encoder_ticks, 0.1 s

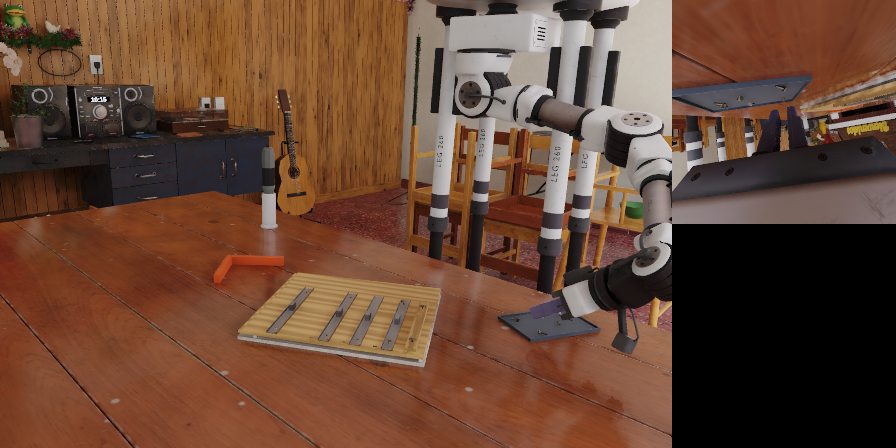R joints -82 81 113 65 -136 -99 -51, 577 291 44, -24 -78 -57, 96 -29 0, 11. Torso joints 670. Base. Camera 1497 557 439, -76 -60 -27, -62 78 2
1118,2970,3333,2787,501,921,1464,11,670,0,0,2048

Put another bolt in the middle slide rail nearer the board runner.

1114,2970,3333,2800,502,928,1458,11,670,0,0,2048
